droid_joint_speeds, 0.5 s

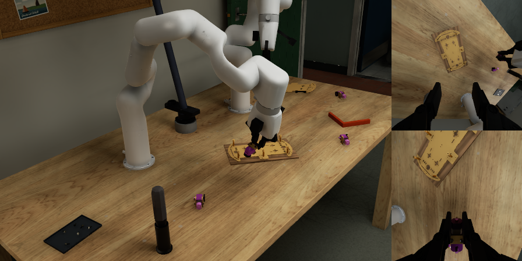R joints 31 20 -20 101 19 78 -87, 514 -163 169, -33 15 -93, 94 5 -33, 19. L joints 85 -42 -38 130 -22 69 -92, 363 97 345, 12 -27 -96, 50 -81 29, 56. Camera 1227 -1187 815, -63 64 -44, 73 68 -6

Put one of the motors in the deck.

[0.04, 0.09, -0.06, -0.18, 0.30, 0.48, 0.56, 1.00, -0.09, 0.01, 0.15, 0.20, 0.09, -0.38, 0.51, 0.37]
